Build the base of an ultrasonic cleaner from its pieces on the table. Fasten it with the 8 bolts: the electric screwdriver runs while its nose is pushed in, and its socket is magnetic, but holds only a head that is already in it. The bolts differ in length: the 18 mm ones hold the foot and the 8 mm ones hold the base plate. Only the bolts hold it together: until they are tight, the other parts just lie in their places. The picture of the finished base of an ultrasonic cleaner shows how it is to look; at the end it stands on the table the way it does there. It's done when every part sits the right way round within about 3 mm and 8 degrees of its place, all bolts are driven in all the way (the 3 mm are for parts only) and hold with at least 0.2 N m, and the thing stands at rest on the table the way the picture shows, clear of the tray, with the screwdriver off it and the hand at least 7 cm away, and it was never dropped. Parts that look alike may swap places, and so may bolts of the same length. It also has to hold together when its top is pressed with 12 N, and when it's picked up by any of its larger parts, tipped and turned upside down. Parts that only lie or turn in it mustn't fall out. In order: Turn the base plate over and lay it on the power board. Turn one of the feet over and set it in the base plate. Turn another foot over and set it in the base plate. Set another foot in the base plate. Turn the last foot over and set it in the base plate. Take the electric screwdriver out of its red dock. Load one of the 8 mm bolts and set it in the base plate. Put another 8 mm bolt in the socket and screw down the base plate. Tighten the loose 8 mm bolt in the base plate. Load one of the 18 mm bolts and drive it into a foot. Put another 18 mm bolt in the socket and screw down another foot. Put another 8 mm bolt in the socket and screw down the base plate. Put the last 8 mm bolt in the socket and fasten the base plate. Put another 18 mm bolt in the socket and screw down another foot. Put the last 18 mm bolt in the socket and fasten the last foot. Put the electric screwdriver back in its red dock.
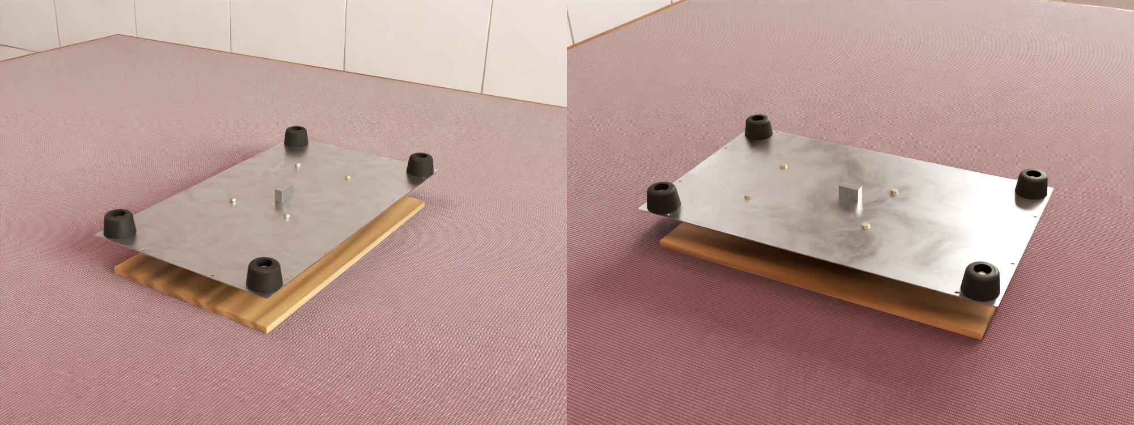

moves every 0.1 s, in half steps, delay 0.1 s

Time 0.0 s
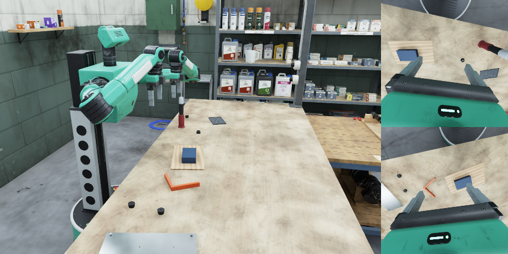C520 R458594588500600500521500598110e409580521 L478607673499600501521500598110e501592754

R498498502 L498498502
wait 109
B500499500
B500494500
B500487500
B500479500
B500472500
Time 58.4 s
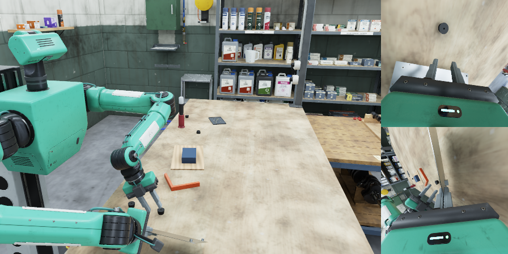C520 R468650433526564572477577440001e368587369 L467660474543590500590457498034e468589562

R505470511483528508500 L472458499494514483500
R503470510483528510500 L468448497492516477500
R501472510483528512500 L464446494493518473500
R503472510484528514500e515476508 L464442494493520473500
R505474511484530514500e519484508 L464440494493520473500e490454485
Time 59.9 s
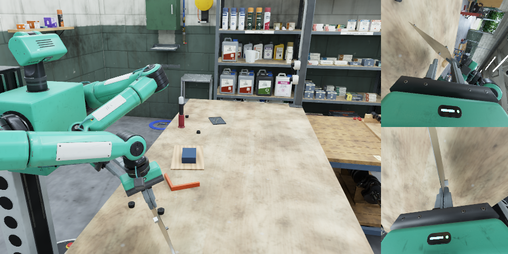C520 R470633440522597510410524465001e384559380 L445622468578544455538410478034e460560555

R499478512496530520500 L558530462
R501482514496528522500 L556532470
R499480514496528522500 L543524478e506518501
R497480514496528522500 L526514487
R496480516498530522500 L511506493
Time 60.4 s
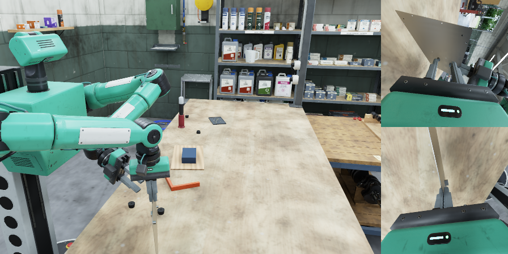C520 R470629443503600502400503491001e394553388 L459629459578543455537410478034e462564554

R496482518500530520500
R496480520502528520500
R496480520504528523500
R498480520504528523500
R498482518504530521500
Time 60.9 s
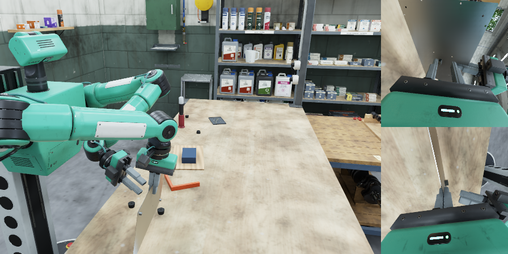C520 R469625447482598505403481518001e402550395 L460630459578543454537410478034e462565554

R498482518506530521500e524496521
R498482518506528521500
R500482520506526519500
R500484518506524517500
R501486512505518511500
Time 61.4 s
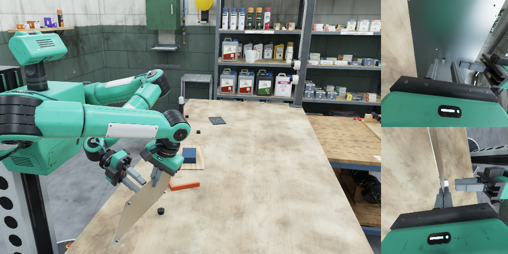C520 R470621452467593518417462541001e407549399 L460630459578543454537410478034e462565554

R499490510503510506500
R497492506502506504500
hold
hold
hold
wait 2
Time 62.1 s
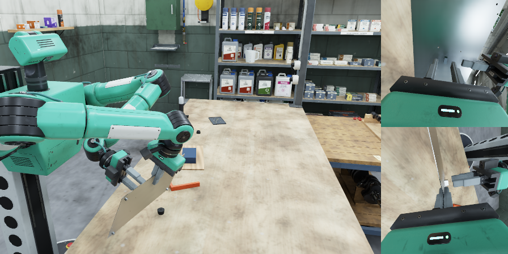C520 R470620453464591522422458546001e408550400 L460630459578543454537410478034e462565554

hold
hold
R498496504500500502500
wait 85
L502498502
L506498499
L510500497
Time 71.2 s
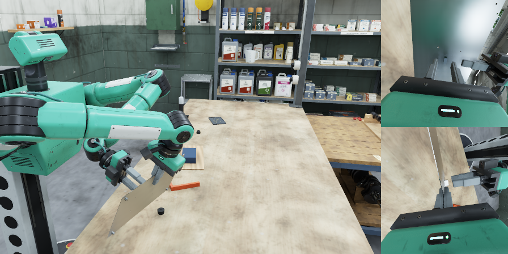C520 R470620453464591522422457546001e408550400 L461630458578543454537410478034e462565554

L515504494500500498500
L515506494
L511504495
L506502499
L504502500
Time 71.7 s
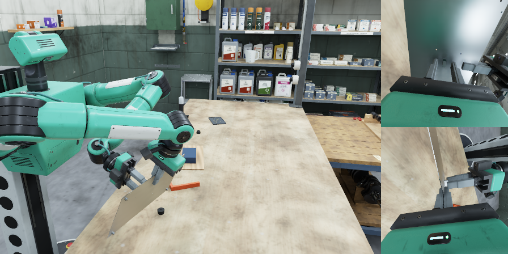C520 R470620453464591522422457546001e408550400 L464631456578542455536409478034e462566554

L502500502
hold
L498498502500500500466
L498498502
hold
